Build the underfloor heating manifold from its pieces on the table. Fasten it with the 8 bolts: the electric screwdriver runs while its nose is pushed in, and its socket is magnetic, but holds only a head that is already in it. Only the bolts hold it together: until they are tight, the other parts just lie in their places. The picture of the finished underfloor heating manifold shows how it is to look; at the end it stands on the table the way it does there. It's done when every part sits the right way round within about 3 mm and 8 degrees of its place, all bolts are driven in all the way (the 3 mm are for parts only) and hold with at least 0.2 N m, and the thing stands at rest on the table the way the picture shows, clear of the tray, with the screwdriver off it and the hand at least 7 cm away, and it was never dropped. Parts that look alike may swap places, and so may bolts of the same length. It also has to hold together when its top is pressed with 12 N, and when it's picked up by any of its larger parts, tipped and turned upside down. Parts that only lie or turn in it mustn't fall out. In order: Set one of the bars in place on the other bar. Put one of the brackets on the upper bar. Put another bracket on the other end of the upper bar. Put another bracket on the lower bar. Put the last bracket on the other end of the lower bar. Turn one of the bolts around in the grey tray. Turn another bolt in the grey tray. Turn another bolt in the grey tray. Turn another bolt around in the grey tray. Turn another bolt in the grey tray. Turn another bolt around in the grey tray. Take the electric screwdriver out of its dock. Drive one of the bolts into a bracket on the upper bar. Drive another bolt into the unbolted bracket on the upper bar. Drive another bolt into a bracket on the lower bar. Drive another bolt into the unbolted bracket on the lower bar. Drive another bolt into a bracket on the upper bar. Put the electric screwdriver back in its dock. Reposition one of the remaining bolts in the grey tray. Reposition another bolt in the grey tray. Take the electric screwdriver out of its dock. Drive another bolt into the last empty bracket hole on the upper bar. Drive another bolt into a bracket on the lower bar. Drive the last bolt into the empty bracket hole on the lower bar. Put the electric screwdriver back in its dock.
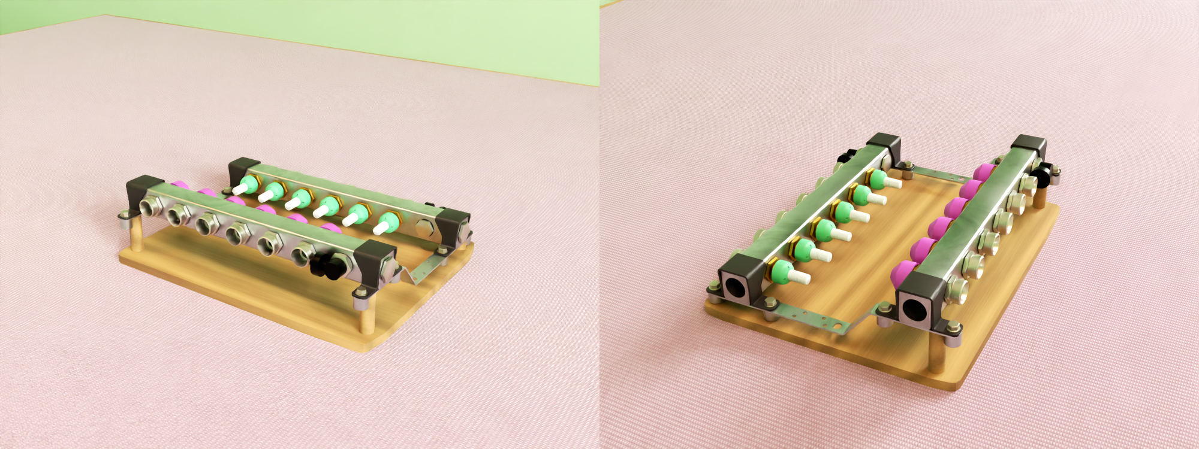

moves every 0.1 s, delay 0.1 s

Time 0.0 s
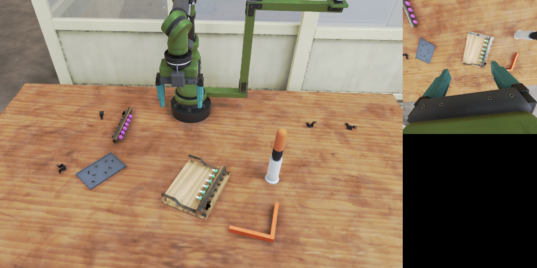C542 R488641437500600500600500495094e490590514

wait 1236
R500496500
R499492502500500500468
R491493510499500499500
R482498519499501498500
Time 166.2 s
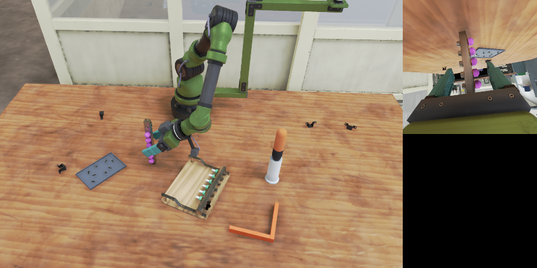C542 R457697454423561518477500403069e518604492

R500500500500500500460
R500500500500500500473
hold
hold
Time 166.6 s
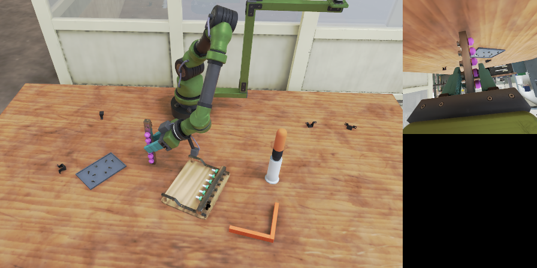C542 R457697454423561518477500403040e518604492

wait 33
R500499500
R501494500
R503487499501499499500
R507481494506495491500
R512480490513491482500
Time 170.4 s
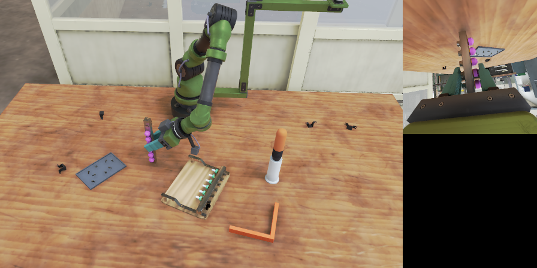C542 R458694453424563518479502402040e515601496

R517487486518486474500
R520495484520482469500
R522501483520480466500
R523505482519479465500
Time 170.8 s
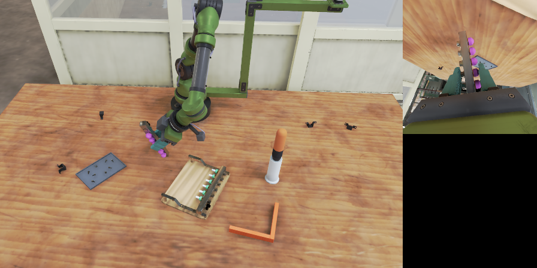C542 R466689447450583523507531405040e504597496

R523508483517477465500
R523510484516477465500
R523512484514477465500
R523514484513477464500
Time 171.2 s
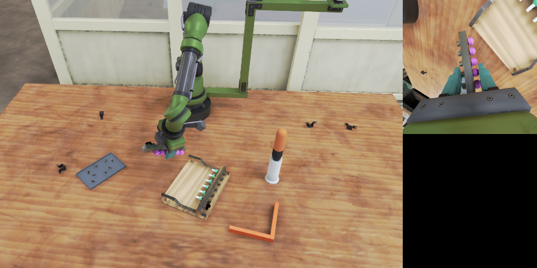C542 R476693440487593536555537425040e497603485

R521516485511478465500
R519518487510481467500
R515520490507485473500
R510522493504490481500
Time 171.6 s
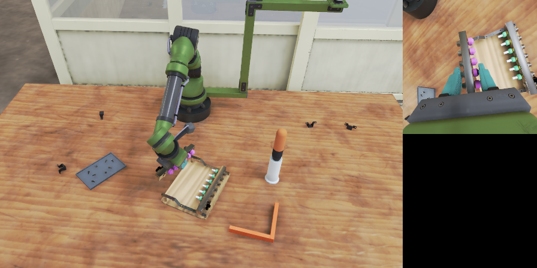C542 R485701433521583552588507452040e487616470

R506518497502495490500
R503512499501498496500
hold
R500502500
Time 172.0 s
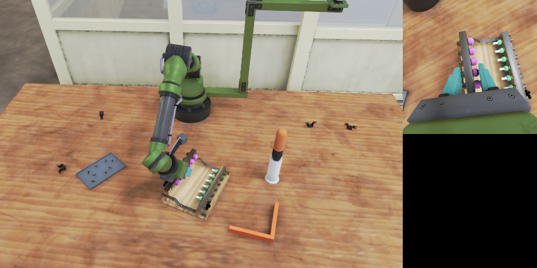C542 R486706432527579555590499457040e485621467

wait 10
R500499500
hold
hold
hold
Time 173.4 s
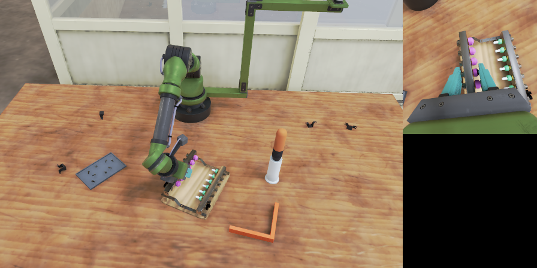C542 R486707433526580555590500457040e485621467

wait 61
R500501500
R500502500501500500500
R501503500
R501504500
R501504500
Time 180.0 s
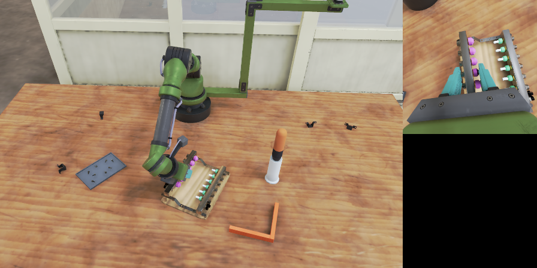C542 R487708433526579555590500457040e485622466

R501503501
R500502500
R500501500
R499501500
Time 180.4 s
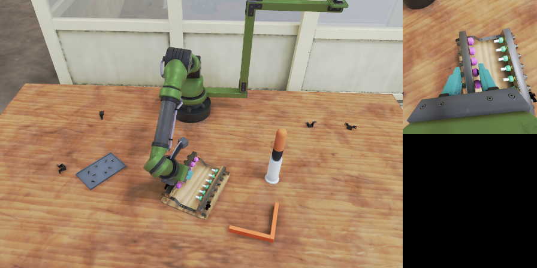C542 R487709433526579555590500457040e485623466

hold
R500500500
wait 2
R500500500500501500517
hold
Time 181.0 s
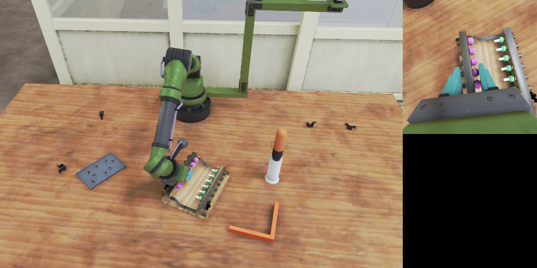C542 R487710433527579555590500456040e485623466

hold
hold
hold
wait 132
R500495500
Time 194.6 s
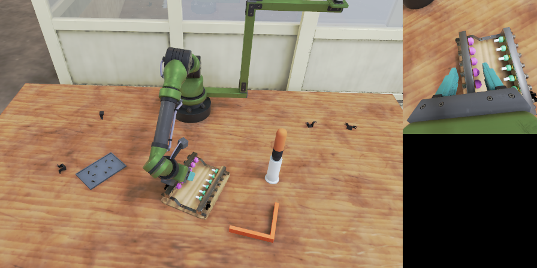C542 R487710433527579555590500456057e485623466

R500489500
R496480500500503502500
R491473500499508505477
R481475501497518511500
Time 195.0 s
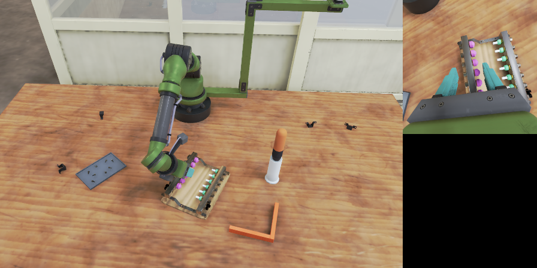C542 R485702433527580553587503451057e485619469

R471481503496528516500
R466487505496533517500
R464492505496534517500
R463496503496535517500
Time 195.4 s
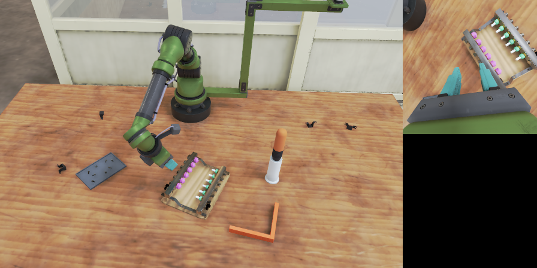C542 R471696434527590535554516418034e485609477

R463498501496536516500
R464499501495536514500
R464499502495537513500
R463500504495537513500e504494508
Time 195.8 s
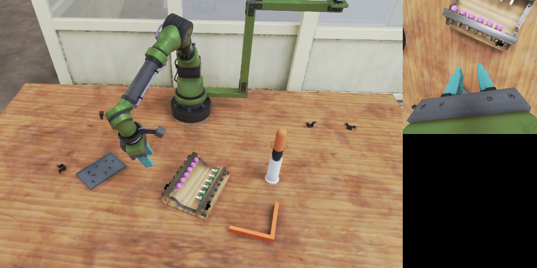C542 R456695435521597516500516401034e485605482

R461501505494537512500
R461501504493538510500
R461500503493538509500
R461500504493538509500
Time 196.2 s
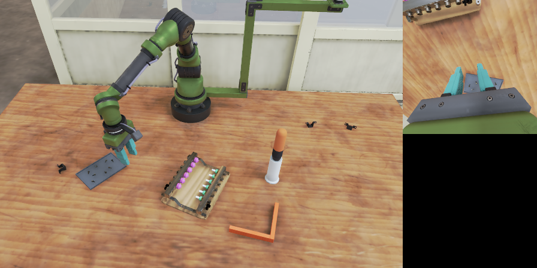C542 R439695437509600498445503416034e485603484

R461501504492538508500
R462502503491538507500
R462502503490537507500
R462503504489537506500
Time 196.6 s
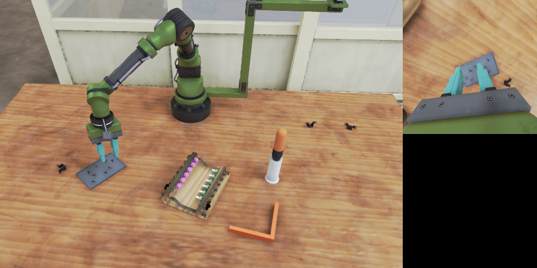C542 R422696438493598484409487459034e485604484

R462505505488537505500
R461506505487537505500
R461507505486537505500e498512486
R461507505485536504500
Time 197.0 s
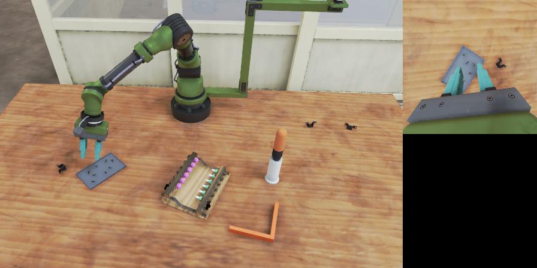C542 R405698440475593474404478516034e484608479

R462508504484535504500
R462509505483534504500
R462510507482534504500
R463513508482531503500
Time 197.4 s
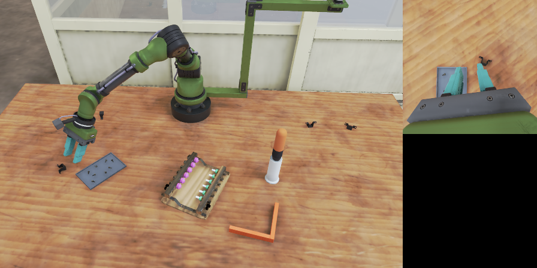C542 R387703444453583470431487571034e480614474

R466516507483527503500
R473518505487521503500
R482518503490515502500
R491515501494508501500
